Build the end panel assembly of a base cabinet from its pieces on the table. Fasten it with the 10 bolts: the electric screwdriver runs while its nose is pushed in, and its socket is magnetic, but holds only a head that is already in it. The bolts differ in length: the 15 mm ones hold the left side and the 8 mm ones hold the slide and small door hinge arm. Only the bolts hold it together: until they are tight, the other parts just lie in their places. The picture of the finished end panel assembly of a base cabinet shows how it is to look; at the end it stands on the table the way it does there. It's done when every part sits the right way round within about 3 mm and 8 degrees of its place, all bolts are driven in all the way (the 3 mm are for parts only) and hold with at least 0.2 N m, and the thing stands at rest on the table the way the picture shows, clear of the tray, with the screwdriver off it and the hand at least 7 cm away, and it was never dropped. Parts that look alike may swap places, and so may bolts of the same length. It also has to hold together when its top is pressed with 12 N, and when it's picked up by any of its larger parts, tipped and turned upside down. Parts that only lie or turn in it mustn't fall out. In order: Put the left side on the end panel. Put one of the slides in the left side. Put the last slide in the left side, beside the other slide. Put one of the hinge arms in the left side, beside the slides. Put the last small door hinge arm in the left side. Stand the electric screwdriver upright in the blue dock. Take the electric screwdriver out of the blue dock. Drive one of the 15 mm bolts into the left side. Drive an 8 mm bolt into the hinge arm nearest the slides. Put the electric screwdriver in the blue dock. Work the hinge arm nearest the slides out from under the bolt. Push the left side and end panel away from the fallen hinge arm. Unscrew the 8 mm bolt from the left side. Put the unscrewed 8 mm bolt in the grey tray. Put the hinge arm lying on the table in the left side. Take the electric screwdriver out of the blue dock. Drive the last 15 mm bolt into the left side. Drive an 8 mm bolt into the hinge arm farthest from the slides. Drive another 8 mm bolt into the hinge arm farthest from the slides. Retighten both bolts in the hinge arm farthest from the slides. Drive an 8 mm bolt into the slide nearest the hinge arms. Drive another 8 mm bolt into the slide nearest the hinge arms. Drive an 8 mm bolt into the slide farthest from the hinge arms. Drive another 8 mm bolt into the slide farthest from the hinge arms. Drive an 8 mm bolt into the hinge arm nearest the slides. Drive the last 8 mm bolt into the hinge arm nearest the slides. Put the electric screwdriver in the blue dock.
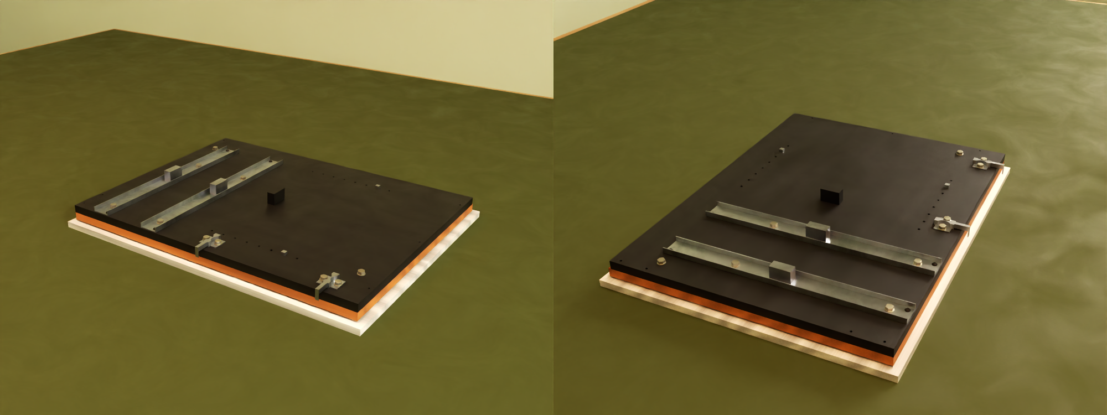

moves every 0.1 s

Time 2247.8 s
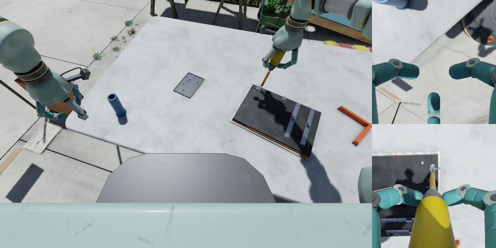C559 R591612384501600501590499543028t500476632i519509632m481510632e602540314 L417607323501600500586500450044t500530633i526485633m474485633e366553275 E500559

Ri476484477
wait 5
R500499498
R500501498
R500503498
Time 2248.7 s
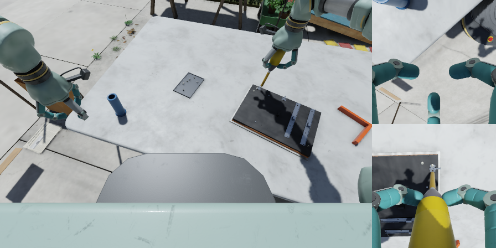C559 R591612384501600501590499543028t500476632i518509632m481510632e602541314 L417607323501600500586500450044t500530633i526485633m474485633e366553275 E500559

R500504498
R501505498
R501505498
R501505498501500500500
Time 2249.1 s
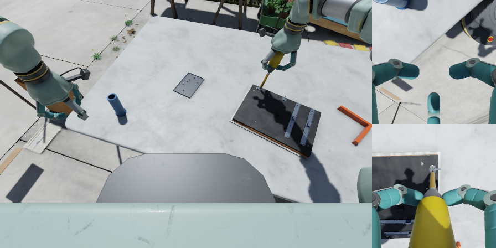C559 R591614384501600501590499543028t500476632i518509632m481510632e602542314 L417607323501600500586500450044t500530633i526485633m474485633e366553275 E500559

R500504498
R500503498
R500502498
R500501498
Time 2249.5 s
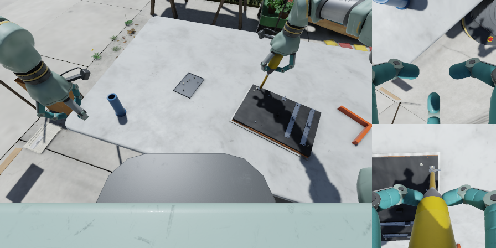C559 R591616384501600501590498543028t500476632i518509632m481510632e602543314 L417607323501600500586500450044t500530633i526485633m474485633e366553275 E500559

hold
R499499498
hold
hold
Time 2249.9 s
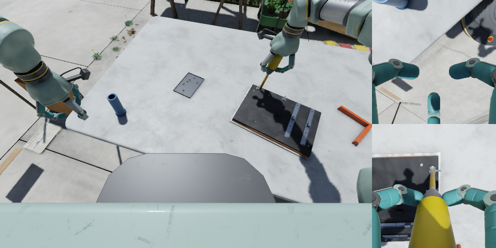C559 R591617384501600501590498543028t500476632i518509632m481510632e603543314 L417607323501600500586500450044t500530633i526485633m474485633e366553275 E500559

hold
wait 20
R500500498
R500503498
R500506498
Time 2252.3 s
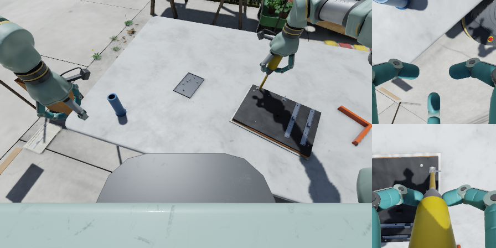C559 R591617384501600501590498543028t500476631i518509632m481510632e603543314 L417607323501600500586500450044t500530633i526485633m474485633e366553275 E500559

R501508498
hold
R501505499i477483478
hold
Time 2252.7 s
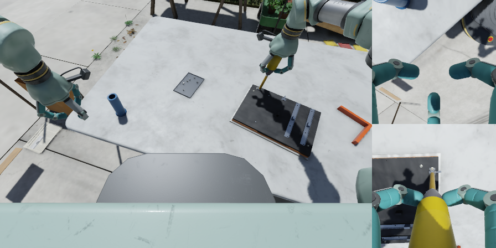C559 R591618385501600502590498543028t500476631i518509632m481509632e602544315 L417607324501600500586500450044t500530633i526485633m474485633e366553275 E500559

R500505498
hold
R500506497
R501505497
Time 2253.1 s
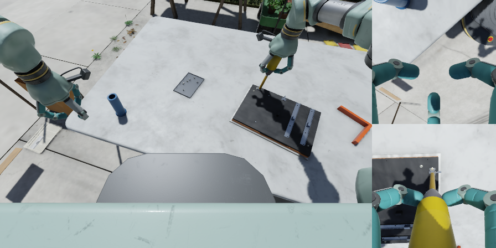C559 R591618385501600501590498543028t500476631i518509632m481509632e602544315 L417607324501600500586500450044t500530633i526485633m474485633e366553275 E500559

R502505497
R502505498
R502506498
R502506499
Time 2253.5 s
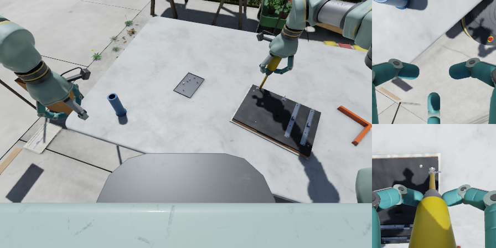C559 R592618385501600502590498543028t500476631i518509632m481509632e602545315 L417607324501600500586500450044t500530633i526485633m474485633e366553275 E500559

R501505499t500521486
R500505499
R500505498
R500506497
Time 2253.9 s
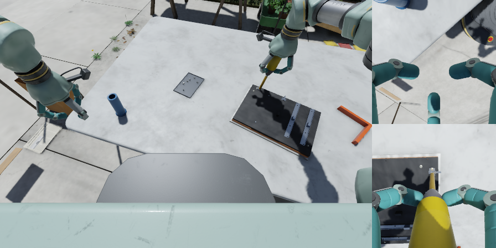C559 R591618385501600501590499543028t500476631i518509631m481509632e602545316 L417607324501600500586500450044t500530633i526485633m474485633e366553276 E500559

hold
hold
hold
hold
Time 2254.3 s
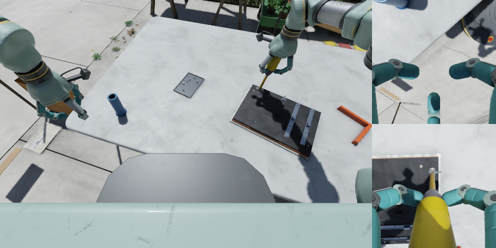C559 R591619385501600502590498543028t500476631i518509631m481509632e602545315 L417607324501600500586500450044t500530633i526485633m474485633e366553276 E500559

hold
R501506498
hold
hold
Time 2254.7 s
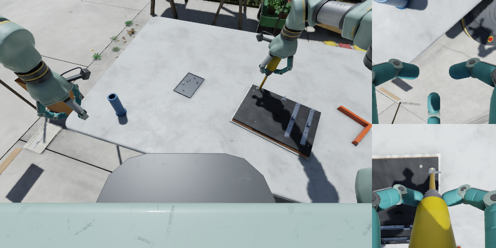C559 R591619385501600502590498543028t500476631i518509631m481509632e602545315 L417607324501600500586500450044t500530633i526485633m474485633e366553276 E500559

hold
hold
hold
hold
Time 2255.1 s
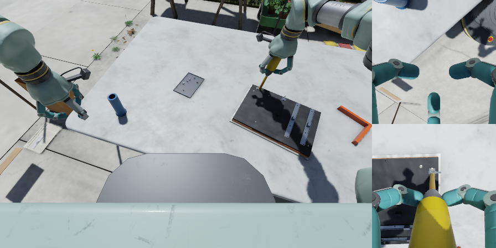C559 R591619385501600501590498543028t500476631i518509631m481509632e602545316 L417607324501600500586500450044t500530633i526485633m474485633e366553276 E500559

hold
R501506498
Ri473488478m520481481
Ri471490478m518480482
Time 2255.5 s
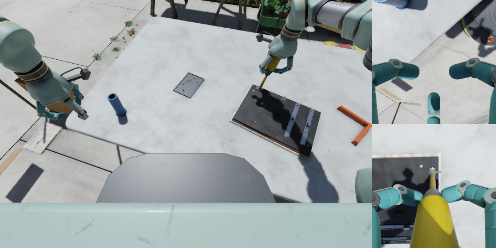C559 R591619385501600501590498543028t500476631i522506631m485513631e602545316 L417607324501600500586500450044t500530633i526485633m474485633e366553276 E500559

hold
hold
hold
Rm519480481
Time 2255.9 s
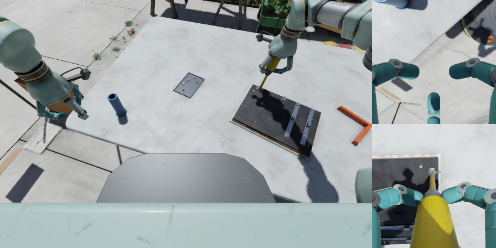C559 R591619385501600502590498543028t500476631i521507632m484512631e602545316 L417607324501600500586500450044t500530633i526485633m474485633e366553276 E500559

hold
Ri472489477
Ri472489478
hold
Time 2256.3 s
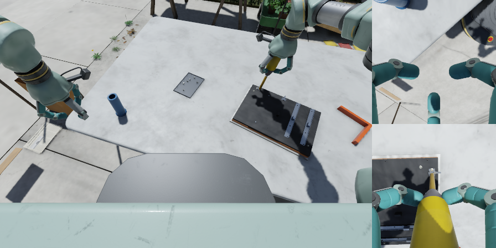C559 R591619385501600502590498543028t500476631i520508631m483511631e602545316 L417607324501600500586500450044t500530633i526485633m474485633e366553276 E500559

Rm520480481
hold
hold
hold
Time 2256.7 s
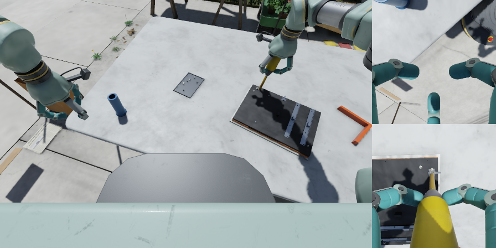C559 R591619385501600502590498543028t500476631i520509631m482511632e602545315 L417607324501600500586500450044t500530633i526485633m474485633e366553276 E500559

hold
R501504497
R501490497
R500473497
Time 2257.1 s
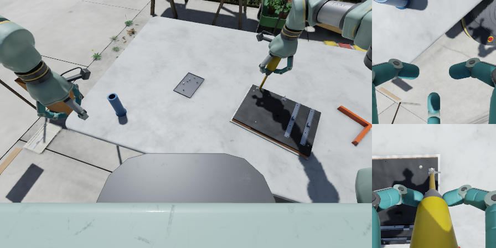C559 R591618385501600502590498543028t500476631i519510631m481509632e602545315 L417607324501600500586500450044t500530633i526485633m474485633e366553275 E500559

R500467497t500521486
R499468498m523482479
R499477496
Ri477484479m525484479
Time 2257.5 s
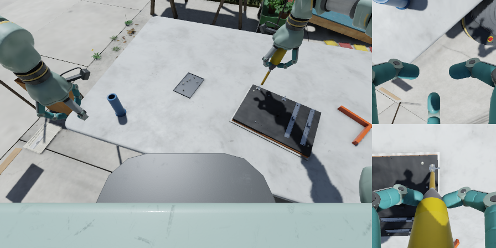C559 R591610384501600502590498543028t500476632i516511631m479507633e603540314 L417606323501600500586500450044t500530633i526485633m474485633e366553275 E500559

Ri478484479
Rm526485479
R501498499
hold
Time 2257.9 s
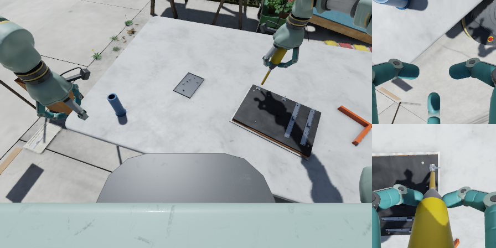C559 R591610384501600501590498543028t500476632i516511631m479508633e603539314 L417607323501600500586500450044t500530633i526485633m474485633e366553275 E500559

Ri478484479m526485478
hold
Ri478483479
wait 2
Rm526486478
Ri478483479
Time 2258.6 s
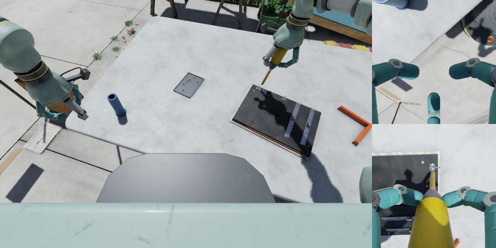C559 R591610384501600501590498543028t500476632i517511631m479508633e603539314 L417607323501600500586500450044t500530633i526485633m474485633e366553275 E500559

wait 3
Rm526486478
hold
Ri478482479
hold
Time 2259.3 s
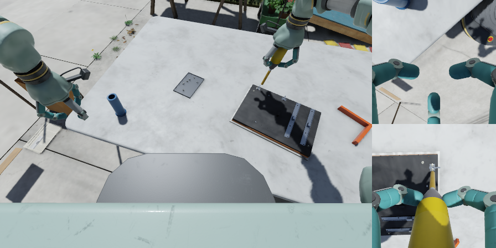C559 R591610384501600501590498543028t500476632i517510631m480509633e603539314 L417607323501600500586500450044t500530633i526485633m474485633e366553275 E500559

Rm526486478
hold
hold
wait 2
Ri478482479
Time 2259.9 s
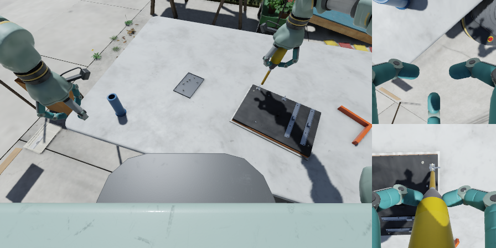C559 R591610384501600501590498543028t500476632i518510632m480509633e603539314 L417607323501600500586500450044t500530633i526485633m474485633e366553275 E500559

hold
hold
hold
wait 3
Rm526486477
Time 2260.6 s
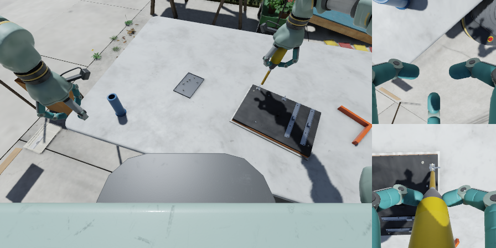C559 R591610384501600501590498543028t500476632i518510632m480509633e603539314 L417607323501600500586500450044t500530633i526485633m474485633e366553275 E500559

hold
hold
Rm526486478
hold
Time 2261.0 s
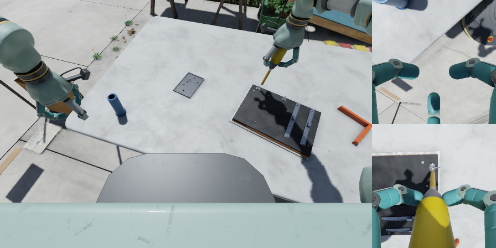C559 R591610384501600501590498543028t500476632i518509632m481510632e603539314 L417607323501600500586500450044t500530633i526485633m474485633e366553275 E500559

hold
Rm525485478
hold
Rm524484478
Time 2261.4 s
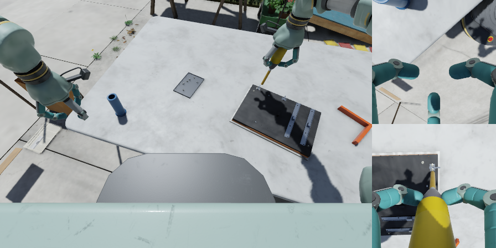C559 R591610384501600501590498543028t500476632i519508632m482511632e603539314 L417607323501600500586500450044t500530633i526485633m474485633e366553275 E500559

Ri476485480
hold
Rm524483478
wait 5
Ri476486480
hold
hold
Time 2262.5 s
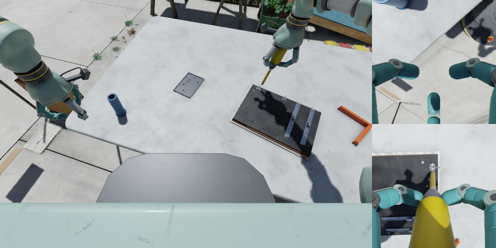C559 R591610384501600501590498543028t500476632i519509632m482511632e603539314 L417607323501600500586500450044t500530633i526485633m474485633e366553275 E500559

hold
hold
Rm524482477
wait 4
Ri476486480
hold
